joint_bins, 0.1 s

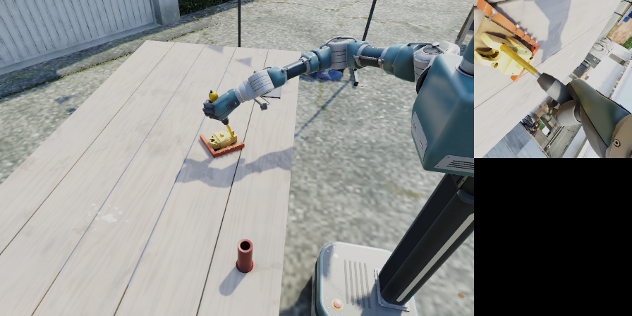R joints 67 50 -79 91 30 -31 -47, 719 -203 916, 89 -36 -29, 23 89 -40, 0, tips 13 46 122, 17 53 124, 6 40 74, -10 39 71, -23 37 69. Torso joints 661. Base. Camera 422 677 1538, 15 -71 -69, -98 -20 -1

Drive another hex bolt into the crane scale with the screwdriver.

128 128 128 128 128 128 128 1 128 128 128 128 128 128 128 128 128 128 128 128 128 128 128 128 128 128 128
